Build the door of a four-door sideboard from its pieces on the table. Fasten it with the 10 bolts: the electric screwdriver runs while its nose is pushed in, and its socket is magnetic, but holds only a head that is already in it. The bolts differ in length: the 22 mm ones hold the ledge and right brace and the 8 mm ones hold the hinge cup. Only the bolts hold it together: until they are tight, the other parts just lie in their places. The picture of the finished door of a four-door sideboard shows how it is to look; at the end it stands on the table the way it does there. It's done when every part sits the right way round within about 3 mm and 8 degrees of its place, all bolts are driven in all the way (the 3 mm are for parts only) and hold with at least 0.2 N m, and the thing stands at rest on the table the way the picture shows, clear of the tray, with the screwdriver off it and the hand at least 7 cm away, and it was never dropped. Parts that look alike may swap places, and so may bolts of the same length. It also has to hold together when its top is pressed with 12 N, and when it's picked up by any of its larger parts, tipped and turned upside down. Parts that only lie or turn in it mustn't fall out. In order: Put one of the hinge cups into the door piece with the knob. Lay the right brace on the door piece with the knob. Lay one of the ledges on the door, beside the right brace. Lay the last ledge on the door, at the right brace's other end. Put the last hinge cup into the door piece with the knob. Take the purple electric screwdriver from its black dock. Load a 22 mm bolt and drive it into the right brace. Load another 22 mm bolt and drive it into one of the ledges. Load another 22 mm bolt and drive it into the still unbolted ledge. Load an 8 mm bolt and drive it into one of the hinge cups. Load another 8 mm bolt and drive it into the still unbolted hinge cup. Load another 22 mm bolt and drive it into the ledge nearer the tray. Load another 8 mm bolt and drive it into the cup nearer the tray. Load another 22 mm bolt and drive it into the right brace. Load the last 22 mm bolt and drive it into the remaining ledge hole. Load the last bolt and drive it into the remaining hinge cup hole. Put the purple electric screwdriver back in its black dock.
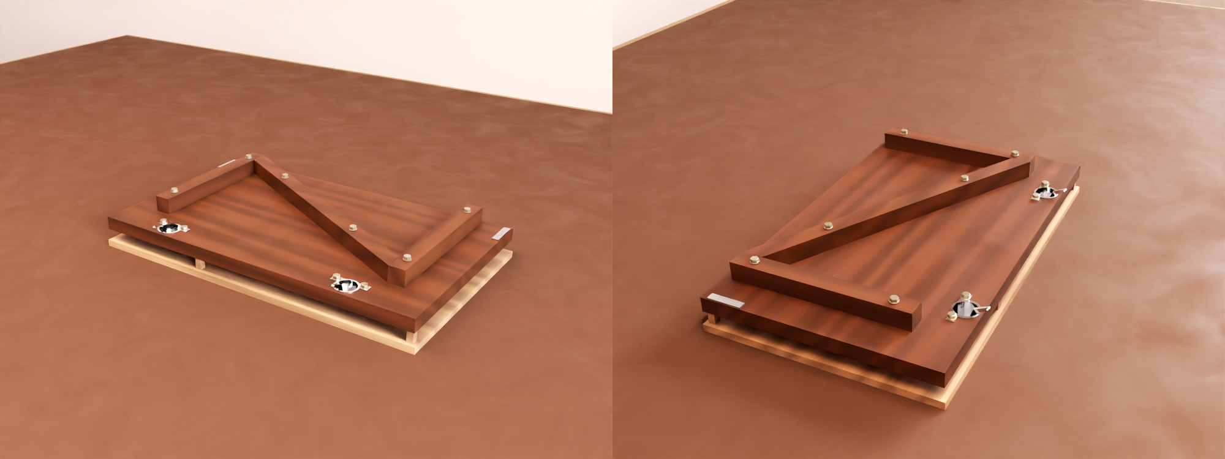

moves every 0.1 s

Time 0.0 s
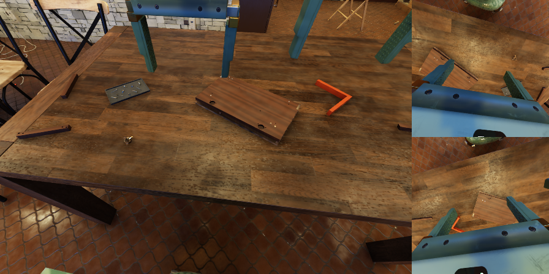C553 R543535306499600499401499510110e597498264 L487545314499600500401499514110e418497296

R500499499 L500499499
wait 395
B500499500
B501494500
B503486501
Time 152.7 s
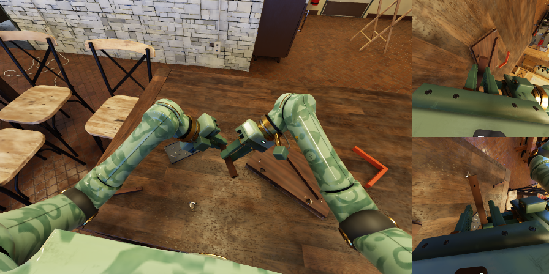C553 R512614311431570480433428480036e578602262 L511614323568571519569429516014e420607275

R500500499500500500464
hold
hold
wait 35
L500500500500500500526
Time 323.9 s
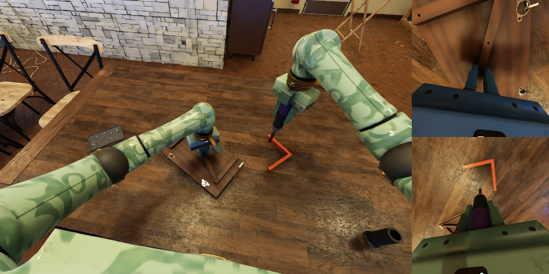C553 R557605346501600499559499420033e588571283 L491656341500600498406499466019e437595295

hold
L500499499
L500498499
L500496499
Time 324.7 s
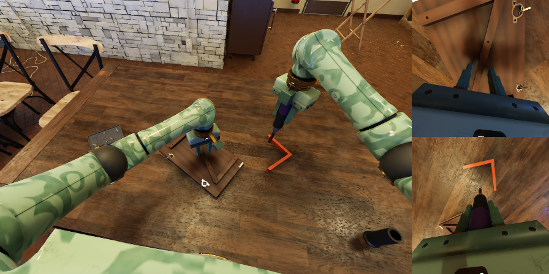C553 R557605346501600499559498420033e588571283 L491651341500600497406499466034e436594296

L499480499
L499485499
L499492499500500500500
L500496499
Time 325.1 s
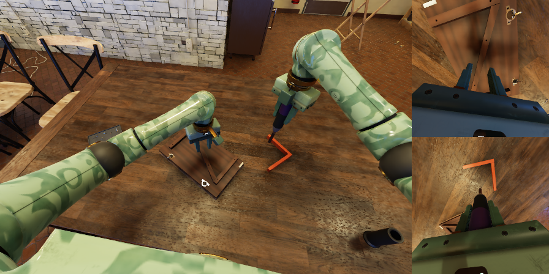C553 R557605346501600499559498420033e588571283 L491644340500600498406499466034e434592297

hold
hold
hold
hold
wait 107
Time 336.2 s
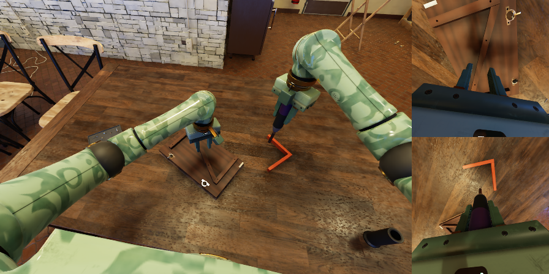C553 R556605346501600499559498420033e588571283 L491644340500600497406499466034e434592297

L498500499500500500475
L494500496500498500500
L487501493501495500500
L478502488501491500500
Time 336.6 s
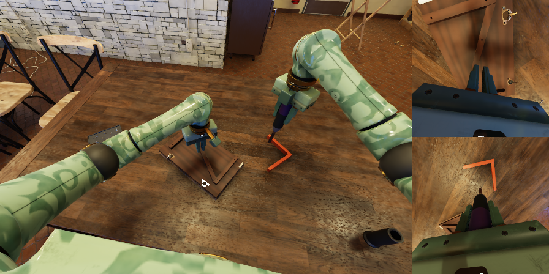C553 R556605346501600499559499420033e588571283 L487645338500600498408499461009e431593296

L472502483501488500500
L469503481501487501500
L471503482500488501500
L478502487500491500500
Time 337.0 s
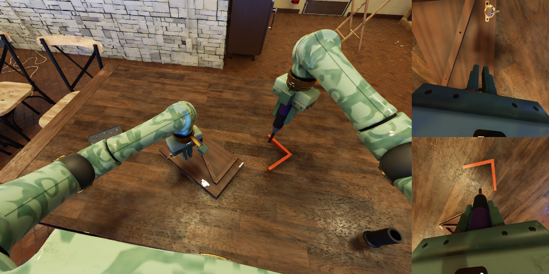C553 R557605346501600499559498420033e588571283 L475646331500600500417500445009e417595291

L487501492500494500500
L494501496
hold
hold
hold
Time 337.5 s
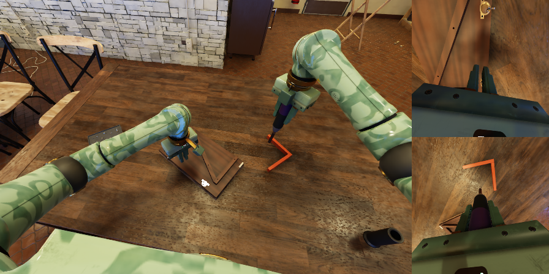C553 R557605346501600499559498420033e588571283 L472646329500600500419500442009e414596289

hold
B500505500
B500514500
B500523500
B500532500
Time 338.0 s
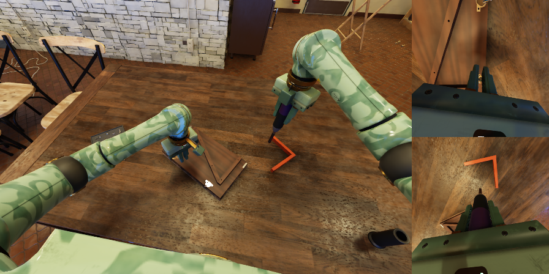C553 R556606346501600499559499420033e588571283 L472646329499600500419499442009e413596289

B500540501
B500547501
B500552500
B500556500
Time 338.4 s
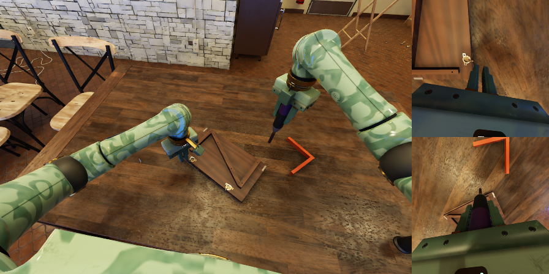C553 R556605346501600499559499420033e588571283 L472646329500600500419499442009e413596289

B501558501
B501558501
B500556500
B500553500
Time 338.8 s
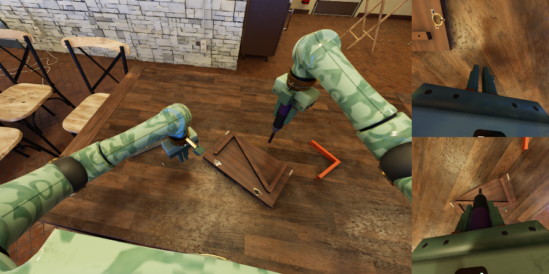C553 R557606346501600499559498420033e588571282 L472646329500600499419499442009e414596289

B500548501
B500542501
B500534500
B500525500
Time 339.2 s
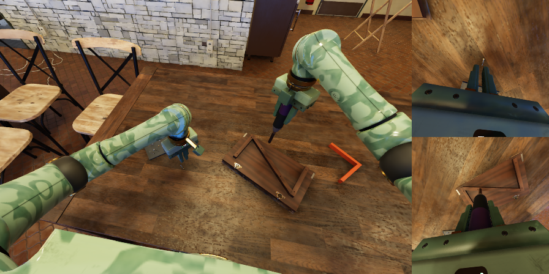C553 R557605346501600499559498420033e589571283 L473646329500600499419500442009e414596289

B500515500
B500506500
hold
hold
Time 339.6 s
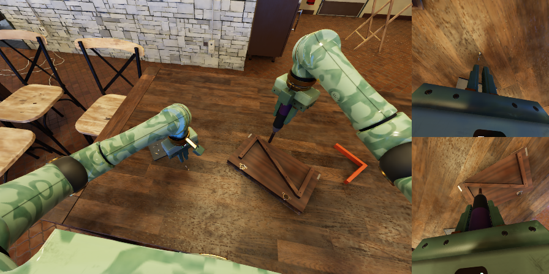C553 R556605346501600499559498420033e588571283 L472646329500600500419500442009e414596289

hold
hold
hold
hold
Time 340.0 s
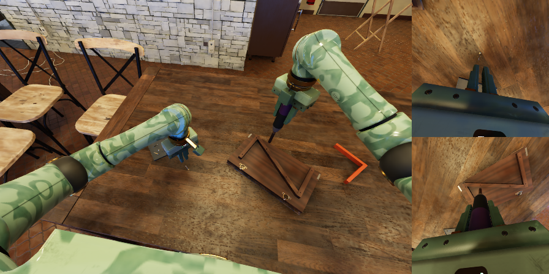C553 R557605346501600499559498420033e588571283 L472646329500600500419499442009e414596289

hold
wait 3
L500500500
L501502500
L502504500
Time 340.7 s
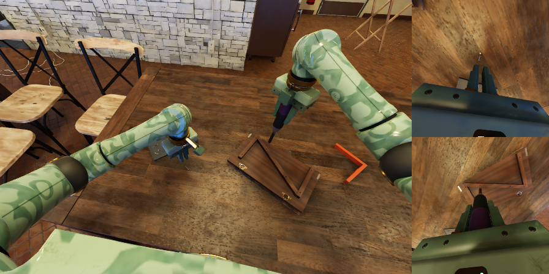C553 R557605346501600499559498420033e588571283 L472647329500600500419499442009e414596289

L503506500
L503507500
L503505499500501500500
L502503499
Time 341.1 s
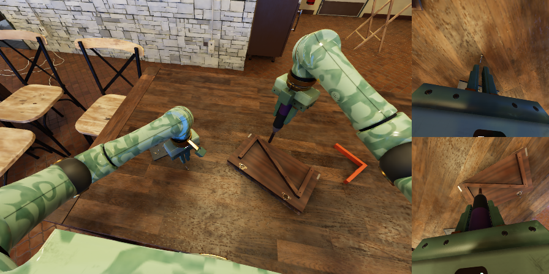C553 R556605346501600499559498420033e588571283 L474649330500600499418499442009e416597288

hold
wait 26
L500500499
L500502499
L500503499
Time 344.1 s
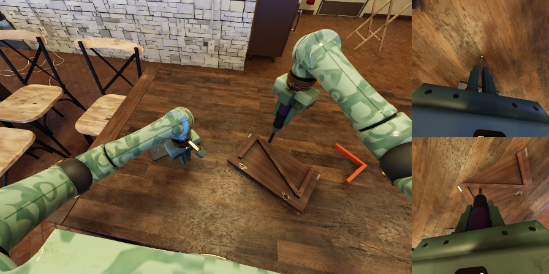C553 R557605346501600499559498420033e588571283 L474650330500600499418499443009e416597288

L499504499
L499505499500499500500
L499505500
L500505500
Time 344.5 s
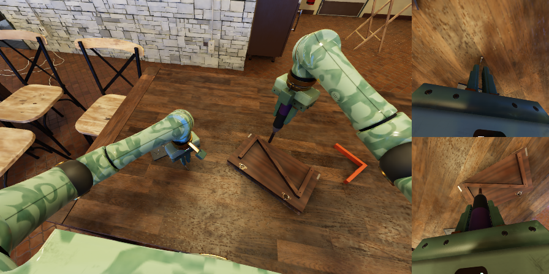C553 R557605346501600499559498420033e588571283 L474652329500600499419499442009e416598287

L499505500
L499505499
L500504499
L500505499
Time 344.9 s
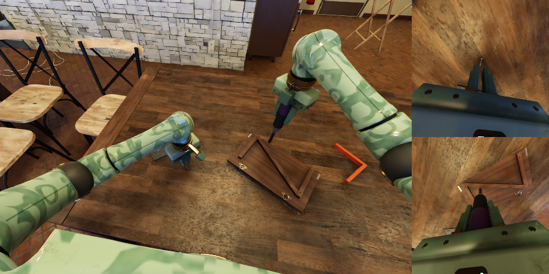C553 R557605346501600499559498420033e588571283 L474655330500600499419499442009e417599287

L500505500
L500505500
L500505499
L500505499500499500500
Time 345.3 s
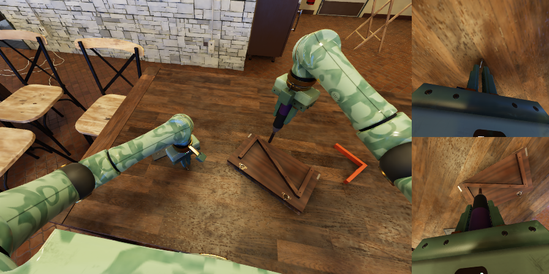C553 R557605346501600499559498420033e588571283 L474657330500600499419499442009e417599286

L500505499
L500505499
L499505499
L499505500
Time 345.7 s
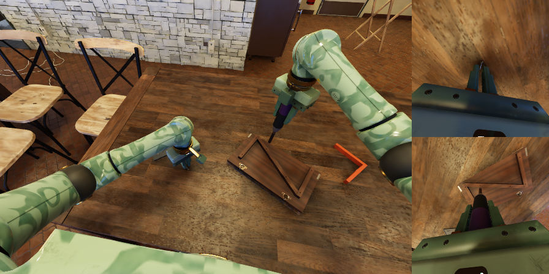C553 R556605346501600499559498420033e588571283 L474660329500600499419499441009e417600285

L499505500
L500504499
L500504499
L500504500
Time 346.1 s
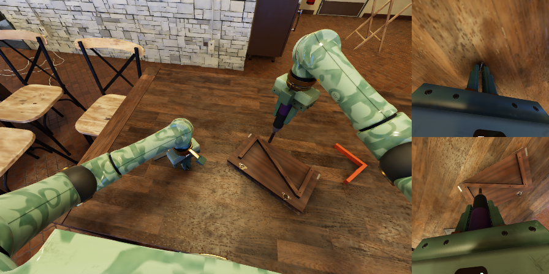C553 R556605346501600499559498420033e588571283 L473662329500600499419499441009e418600285

L499505500
L499504499
L499503499
L500502499
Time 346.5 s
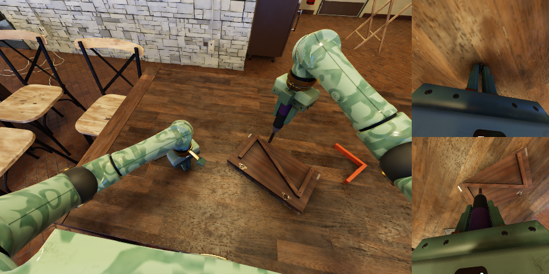C553 R557605346501600499559498420033e588571283 L473664330500600499419499441009e418601285

L500499499
L500499500
hold
hold
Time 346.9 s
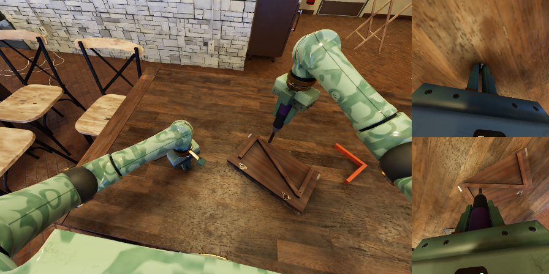C553 R556605346501600499559498420033e588571283 L473664330500600499419499441009e418601285

hold
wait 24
L500500499500500500491
hold
hold
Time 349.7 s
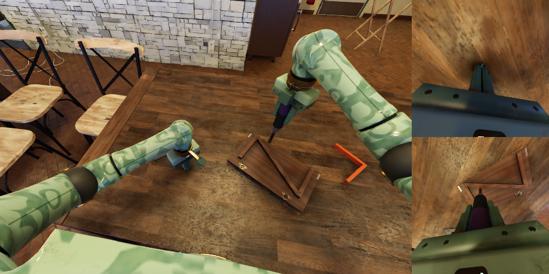C553 R557605346501600499559498420033e588571283 L473664330500600499419499441002e418601285

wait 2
L500497500
L500493500
L499487500
L499481499
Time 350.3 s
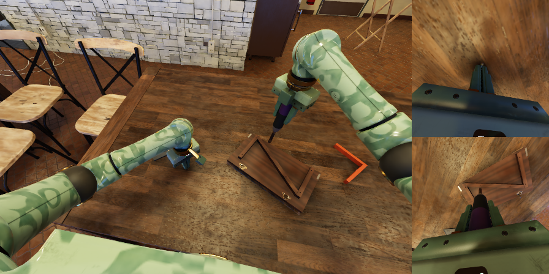C553 R556605346501600499559498420033e588571283 L473661330500600499419499441002e417600285

L500477499
L501475500
L501476500
L500478500
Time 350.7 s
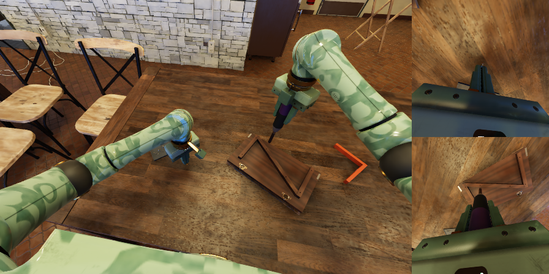C553 R556605346501600499559498420033e588571283 L473651330500600499419499441002e416597288

L500482500
L500488500
L500494500
hold
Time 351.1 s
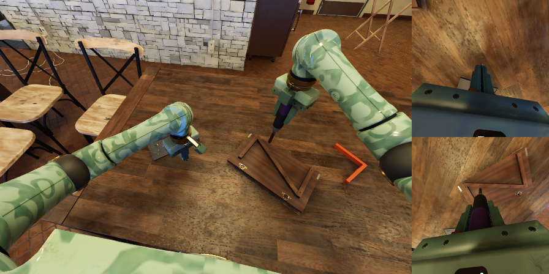C553 R556605346501600499559498420033e588571283 L473645330500600499419499441002e415595290

hold
hold
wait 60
R495499498501500501500 L498499501498499498500
R489499495503500503500 L495498505494498494500
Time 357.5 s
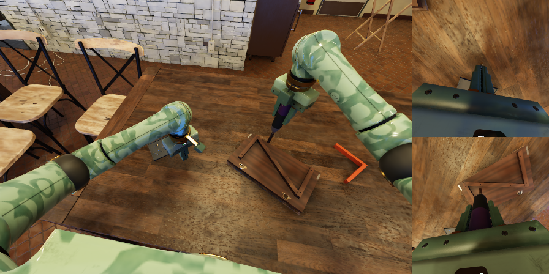C553 R555606346500600500559500420033e588571283 L473646330502600496420499441002e414595290

R479502491505500505500 L489497511488496488500
R468505488508500508500 L484496516482494483500
R460505486510500510500 L482495519479493481500
R456504484510500511500e492529484 L481494520479493481500
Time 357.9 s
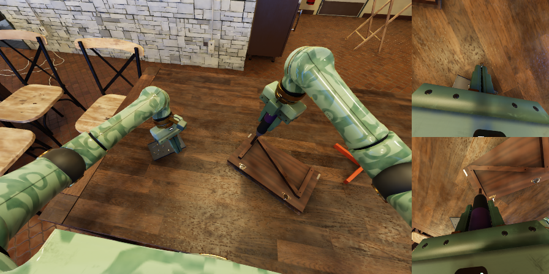C553 R541608341487598513558518421033e588580278 L467644337527592471425501434002e412592292

R455504482510500511500 L485495516483495485500
R455504482511500511500 L491497510489497490500
R455504483511499512500 L496498504495498496500
R456504483511499512500e482531478 L498499501
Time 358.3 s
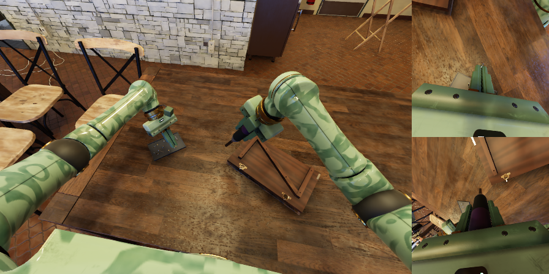C553 R521610333471591528553540426033e583592270 L463643341540582460429501430002e414588296

R456504482511500512500 L499500500500500500500
R455504482511500511500
R455502483511500511500
R456501483511500511500
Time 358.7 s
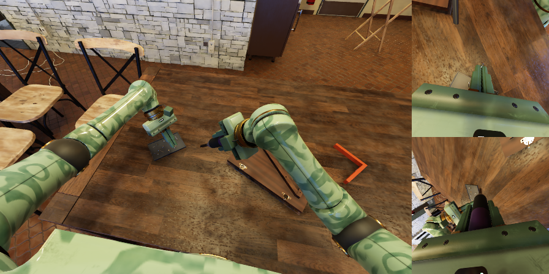C553 R502611326457579543544560434033e574604260 L463644341540582460428501430002e415588296

R459501483511499511500e480521473
R462502484510499510500
R470502487508500508500
R480501491505500505500
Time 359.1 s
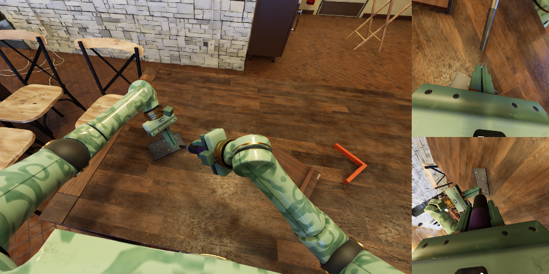C553 R488612320447567552535574442033e566611250 L463643341540582460428501430002e415588296

R490500495502499503500
R497500498501499501500
hold
hold
hold
